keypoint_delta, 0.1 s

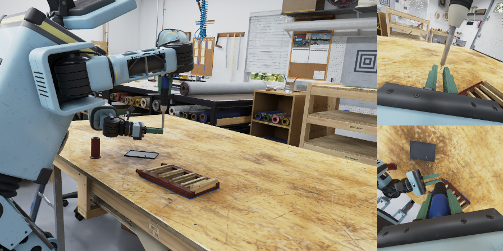R -95 120 1359, 0 100 0, 98 0 22, 32. L -106 295 1358, 97 7 22, 22 -2 -97, 14. Base. Camera 447, 1 19 98, 100 -6 0

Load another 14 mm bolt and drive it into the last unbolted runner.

R499492500530500507468500493 L500500500 B500500500
